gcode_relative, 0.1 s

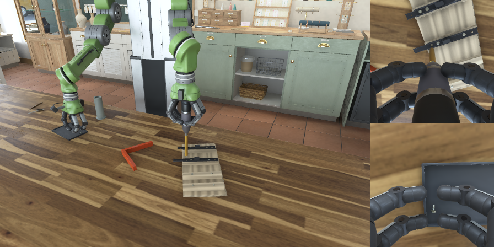R 444 -196 27, 7 -4 -100, -40 -92 1, 9, tips 18 -13 131, 18 13 131, -18 13 130, -18 -13 131. L 557 339 178, 0 0 -100, 9 100 0, 14, tips 19 16 130, 18 -14 130, -18 -9 129, -18 11 129. Base. Camera 1336 531 589, -86 -21 -46, -23 97 -1

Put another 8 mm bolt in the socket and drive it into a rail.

T2 G91 G1 X-0.2 Y-0.1 Z-2.2 A0.0 B0.0 C0.0 S0.6
